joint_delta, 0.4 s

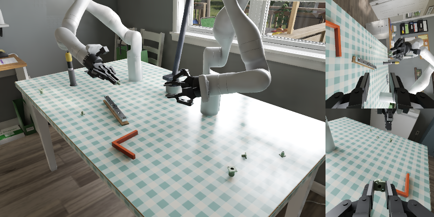R joints 7 50 -26 82 -52 58 128, 482 127 984, -29 83 -48, 90 41 16, 19. L joints -47 42 16 115 -57 97 85, 398 403 995, 40 -88 -26, -4 -30 95, 35. Camera 980 1032 1339, -59 -68 -44, -76 65 -1

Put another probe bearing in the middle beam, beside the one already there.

R563382597624563400328481 L474428531440598449584500
